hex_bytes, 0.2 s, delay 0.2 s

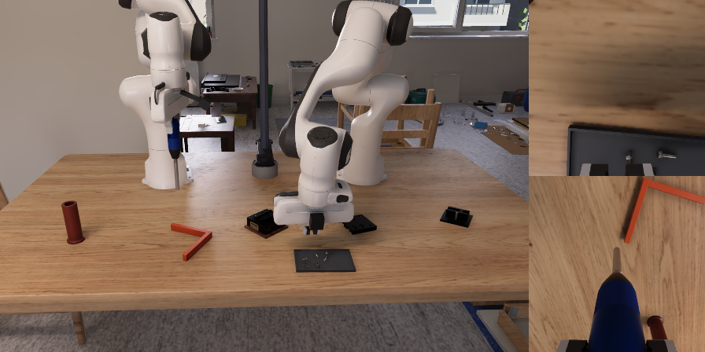R -248 322 1132, -1 100 0, -14 0 -99, 35. L 120 563 992, -3 98 21, 100 1 10, 10. Camera 631, 0 38 92, 100 0 0

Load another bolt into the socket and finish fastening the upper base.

7FF800800800800800FFF7398A08547CC703A27DFF
